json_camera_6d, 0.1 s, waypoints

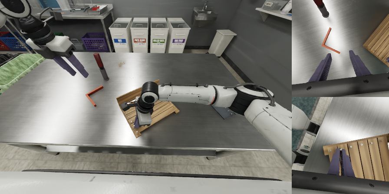R -51 152 529, -25 65 72, -22 -76 61, 6. L -316 -112 460, 5 46 89, 98 15 -13, 56. Base. Head 2 51. Camera 542, 0 -63 -78
{"right": {"position": [-0.051, 0.152, 0.529], "rotation": [-0.943, -0.002, -0.333, -0.215, -0.760, 0.613], "gripper": 0.006}, "left": {"position": [-0.316, -0.112, 0.460], "rotation": [0.197, -0.874, 0.445, 0.979, 0.153, -0.134], "gripper": 0.056}, "base": [0.000, 0.000, 0.000], "head": [0.029, 0.888]}

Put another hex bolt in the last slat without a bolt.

{"right": {"position": [-0.051, 0.151, 0.526], "rotation": [-0.946, 0.002, -0.323, -0.211, -0.759, 0.615], "gripper": 0.000}, "left": {"position": [-0.316, -0.112, 0.461], "rotation": [0.201, -0.873, 0.444, 0.978, 0.158, -0.134], "gripper": 0.056}, "base": [0.000, 0.000, 0.000], "head": [0.028, 0.888]}
